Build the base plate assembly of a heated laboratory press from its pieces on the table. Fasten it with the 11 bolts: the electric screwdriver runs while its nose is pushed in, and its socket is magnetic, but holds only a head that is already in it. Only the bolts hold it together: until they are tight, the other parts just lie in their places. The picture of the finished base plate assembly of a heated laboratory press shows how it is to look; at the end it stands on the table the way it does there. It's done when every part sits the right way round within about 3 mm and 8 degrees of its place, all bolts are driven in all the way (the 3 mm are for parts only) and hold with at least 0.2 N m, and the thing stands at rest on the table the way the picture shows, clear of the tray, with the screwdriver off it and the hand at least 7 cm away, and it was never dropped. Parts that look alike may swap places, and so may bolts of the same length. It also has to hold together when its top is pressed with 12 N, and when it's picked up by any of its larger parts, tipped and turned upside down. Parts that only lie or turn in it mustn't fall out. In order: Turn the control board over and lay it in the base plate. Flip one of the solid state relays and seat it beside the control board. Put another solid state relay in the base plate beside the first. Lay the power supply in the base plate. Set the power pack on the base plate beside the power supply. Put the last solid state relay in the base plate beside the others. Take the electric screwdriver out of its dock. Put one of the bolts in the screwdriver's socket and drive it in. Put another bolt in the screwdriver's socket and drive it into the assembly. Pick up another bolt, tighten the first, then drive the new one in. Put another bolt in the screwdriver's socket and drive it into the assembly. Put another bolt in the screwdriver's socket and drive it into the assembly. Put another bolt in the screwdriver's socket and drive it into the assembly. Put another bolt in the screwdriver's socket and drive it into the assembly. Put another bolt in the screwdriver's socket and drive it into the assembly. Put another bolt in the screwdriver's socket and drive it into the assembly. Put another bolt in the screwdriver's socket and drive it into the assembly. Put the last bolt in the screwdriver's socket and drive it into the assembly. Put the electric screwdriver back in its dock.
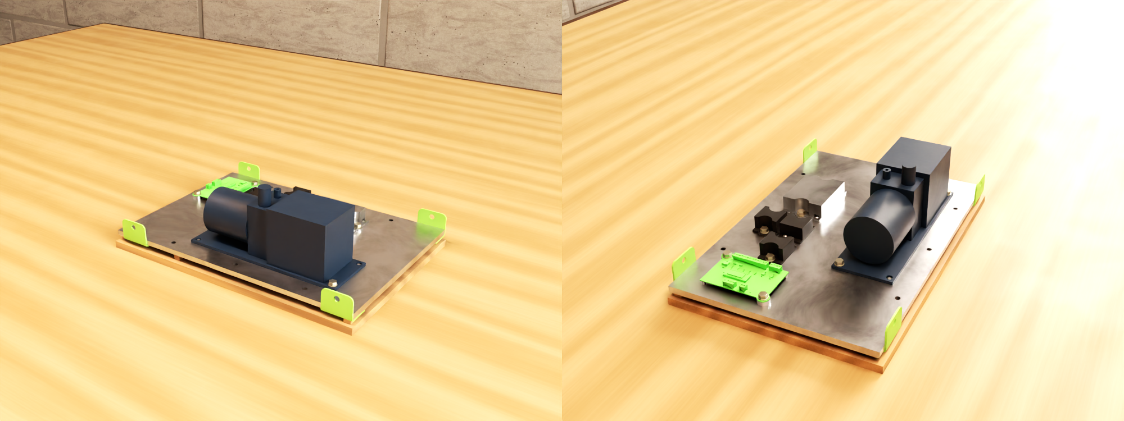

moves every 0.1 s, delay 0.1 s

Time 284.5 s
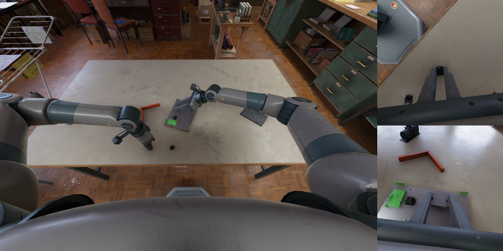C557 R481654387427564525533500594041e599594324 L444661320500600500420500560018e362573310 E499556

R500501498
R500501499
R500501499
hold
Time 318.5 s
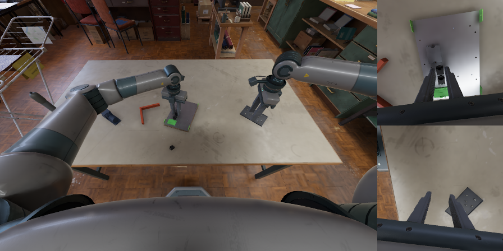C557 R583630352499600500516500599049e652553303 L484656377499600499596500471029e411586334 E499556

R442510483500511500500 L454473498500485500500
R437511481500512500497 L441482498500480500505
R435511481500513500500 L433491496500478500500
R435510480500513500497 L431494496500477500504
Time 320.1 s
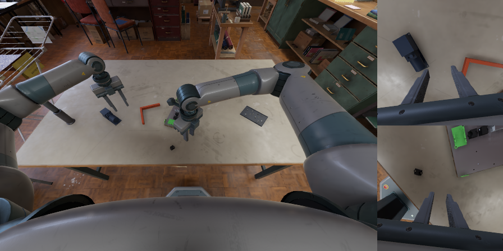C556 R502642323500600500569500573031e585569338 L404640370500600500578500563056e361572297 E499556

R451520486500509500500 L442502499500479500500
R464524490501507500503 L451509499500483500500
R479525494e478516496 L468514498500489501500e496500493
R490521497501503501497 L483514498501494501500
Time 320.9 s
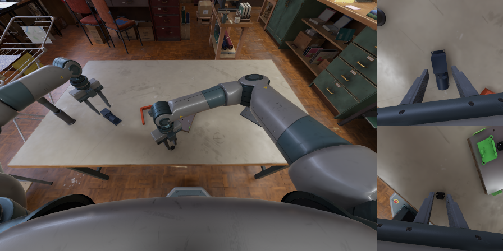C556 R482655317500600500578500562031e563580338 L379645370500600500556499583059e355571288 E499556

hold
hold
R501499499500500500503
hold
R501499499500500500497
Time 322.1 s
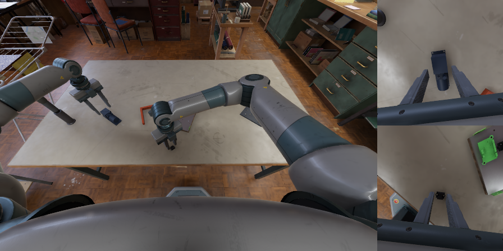C556 R482655317500600500578500563031e563580338 L378645370500600501556499583059e355571288 E499556

R501499499500500500497
hold
hold
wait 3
R501499499501500500503
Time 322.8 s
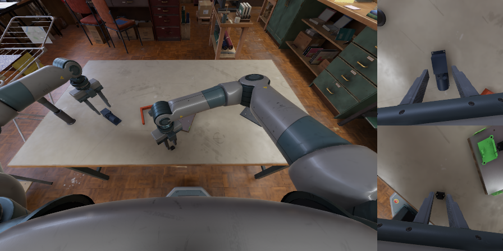C556 R482655317500600499578500563032e563579338 L378645370500600501556499583059e355571288 E499556

hold
R501499499500500500497
hold
hold
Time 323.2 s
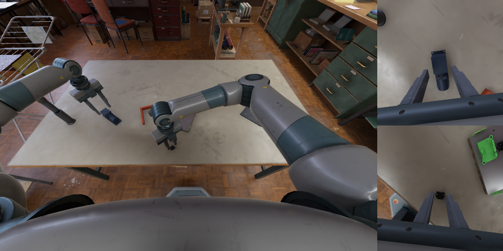C556 R482655317500600500578500563032e563579338 L378645370500600501556499583059e355571288 E499556

hold
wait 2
R500500499500500501503
hold
R501499499500500500497
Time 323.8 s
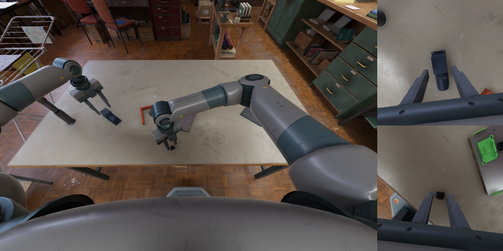C556 R482655317500600499578500563035e563580338 L378645370500600501556499583059e355571288 E499556

hold
R501499499501500500497 L502502498
L503509497499500500500
L504517496
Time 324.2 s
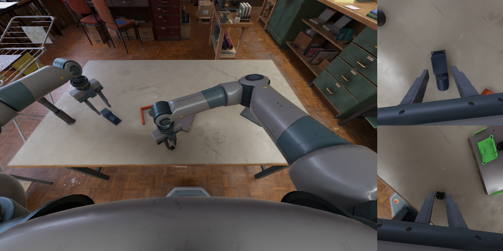C556 R482655317500600500578500563029e563580338 L379646370500600501556499583059e355571288 E499556

L503524497
L502526498
L501525499
L501518499
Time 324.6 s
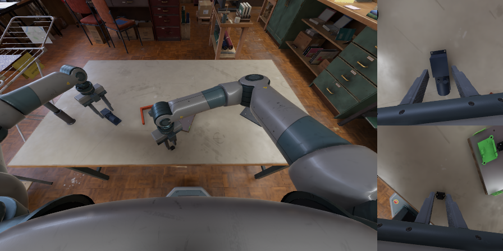C556 R482655317500600500578500563029e563580338 L379654369500600499556500583059e356574289 E499556

L501510499
L501504499
hold
hold
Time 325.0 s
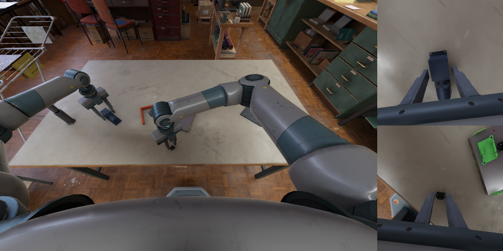C556 R482655317500600500578500563029e563580338 L379658369500600499556500583059e357576289 E499556

L501499500500500501460
L501499499500500501460
L501499499500500500460
L500499498500500500490
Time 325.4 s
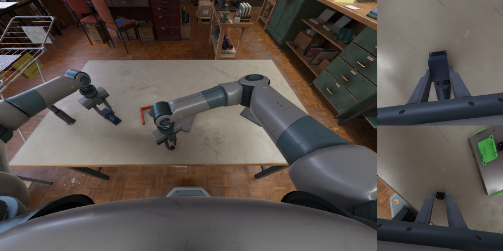C556 R482655317500600500578500563029e563580338 L379658370500600500556500583041e357576289 E499556

L500499498500500500490
L500499499500500500490
L500500499
hold
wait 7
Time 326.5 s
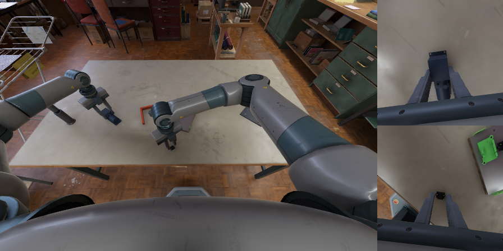C557 R477656318500600500578500562029e558580339 L374659370500600500556500583041e352577290 E499556

hold
hold
hold
hold
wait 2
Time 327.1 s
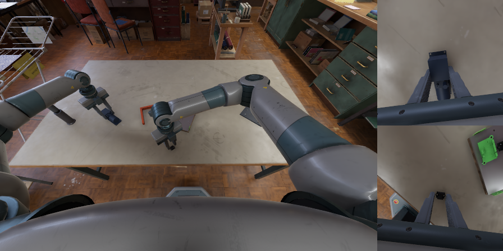C557 R477656318500600500578500562029e558580339 L374659371500600500556500583041e352577290 E499556

hold
hold
hold
hold
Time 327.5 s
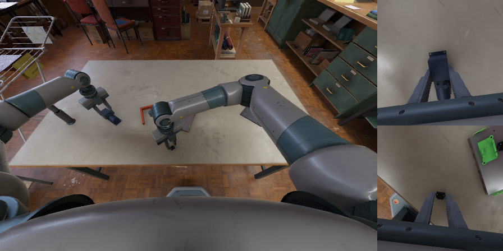C557 R477656318500600500578500562029e558580339 L374659370500600500556500583041e352577290 E499556

hold
hold
hold
hold
hold
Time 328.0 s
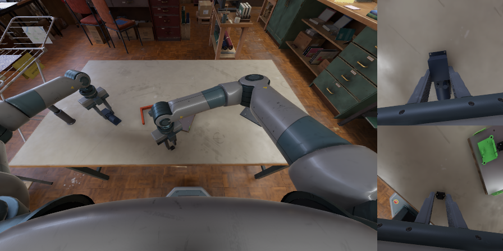C557 R477656318500600500578500562029e558580339 L374659370500600500556500583041e352577290 E499556

R501503500
R501509500
R502514499
R502515499
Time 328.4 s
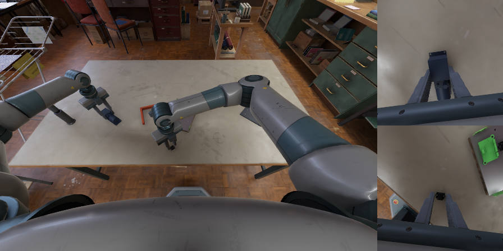C557 R477657318500600500578500562029e558581338 L374659371499600500556500583041e352577290 E499556

R501511499
hold
R500502500
hold
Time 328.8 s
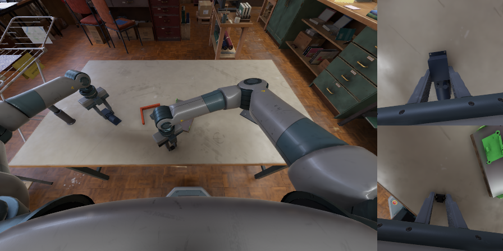C557 R477661318500600500578500562029e559583338 L374659371499600501556500583041e352577290 E499556

R501500499500500501497
R501500499500500501496
R501500499500500500497
L501500499
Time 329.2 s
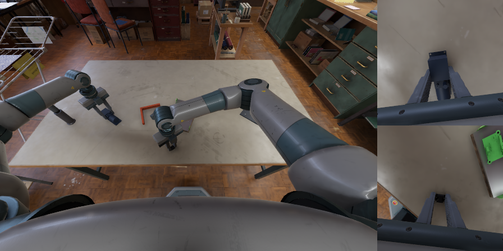C557 R477661318499600500578501562023e559584338 L374659371499600501556500583041e352577290 E499556

R501500499500500500497
hold
R501499499500500500497
hold
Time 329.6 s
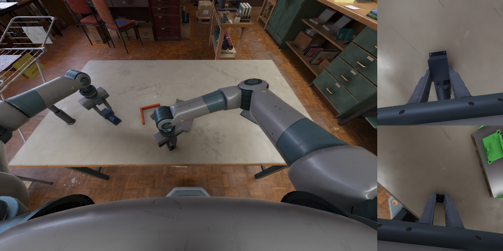C557 R477661318499600500578500562020e559584338 L374659371499600501556500583041e352577290 E499556

R500499500500500500497
hold
hold
hold
hold
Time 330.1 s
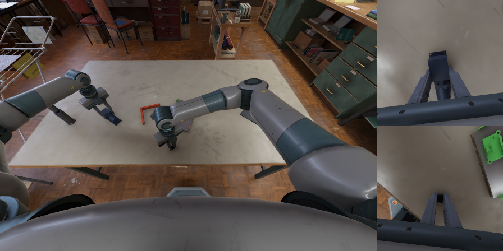C557 R477661318499600500578500562016e559584338 L374659371499600501556500583041e352577290 E499556

hold
R501500499
hold
hold
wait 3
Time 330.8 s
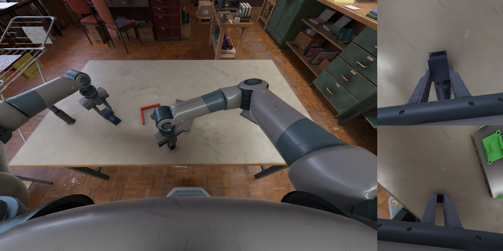C557 R477661318499600500578500562016e559584338 L374659371499600501556500583041e352577290 E499556

hold
hold
hold
hold
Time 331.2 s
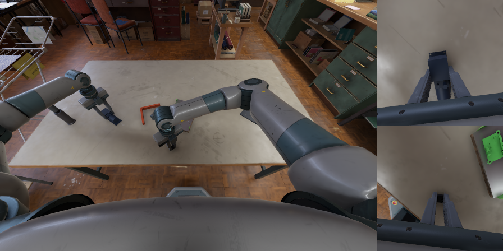C557 R477661318499600500578500562016e559584338 L374659371499600501556500583041e352577290 E499556

hold
hold
hold
hold
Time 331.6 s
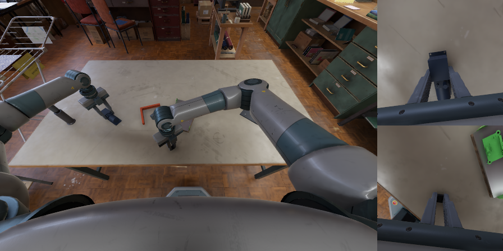C557 R477661318499600500578500562016e559584338 L374659371499600501556500583041e352577290 E499556

hold
hold
hold
hold
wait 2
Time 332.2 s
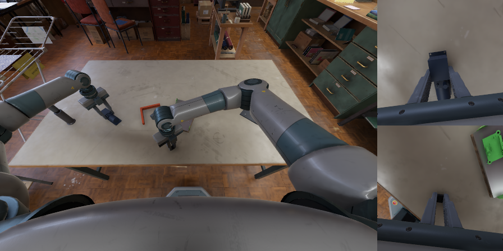C557 R477661318499600500578500562016e559584338 L374659371499600501556500583041e352577290 E499556

hold
hold
hold
hold
hold
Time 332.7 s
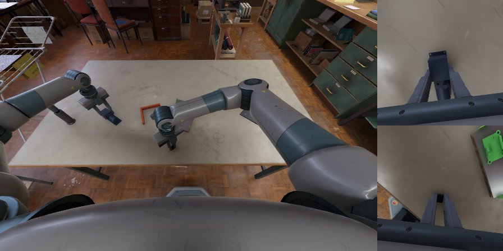C557 R477661318499600500578500562016e559584338 L374659371499600501556500583041e352577290 E499556

R501499499
R501493499
R500484500
R499472503
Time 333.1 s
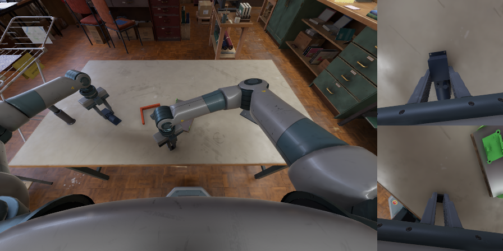C557 R477661318500600500578500562016e559584338 L374659371499600501556500583041e352577290 E499556

R499463507500498500500
R500463520500494500500
R500468534500490500500
R499479548500486500500
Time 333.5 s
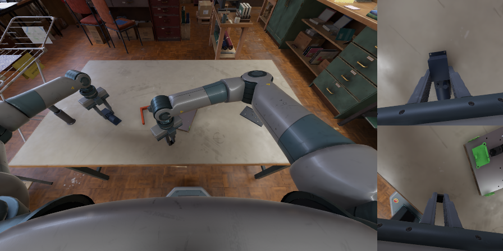C557 R477649322499600500576500565016e559577340 L374659371499600501556500583041e352577290 E499556

R498488557500484500500
R498496561500482500500
R499499563500482500500
R500499563501481500500
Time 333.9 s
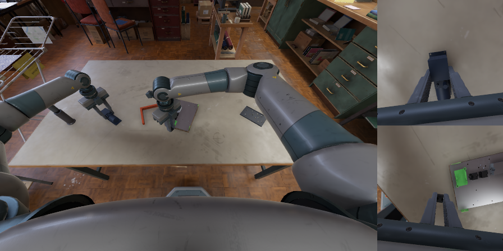C557 R476646338500600499564501577016e561570341 L374659371499600501556500583041e352577289 E499556

R500498563501481500500
R500500562501482501500
R500504559501483501500
R500510549501486501500
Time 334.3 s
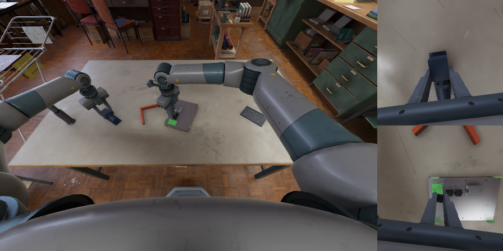C557 R476646362500600499544501590016e558568341 L374659371499600501556500583041e352577289 E499556

R500515537501489500500
R501517522501493500500
R501517511
R501512503
